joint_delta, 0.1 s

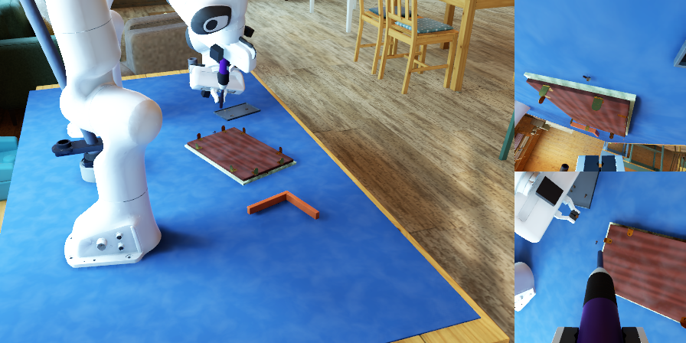R joints 37 -9 8 141 37 35 -17, 404 24 288, -1 44 -90, 55 -74 -37, 31. L joints 29 10 -23 151 74 51 51, 427 227 97, -8 -70 -71, 93 19 -30, 2. Camera 61 -1441 758, 25 84 -49, 96 -29 -2

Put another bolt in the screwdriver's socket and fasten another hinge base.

R516561509452545462479469 L505495512512522503481498
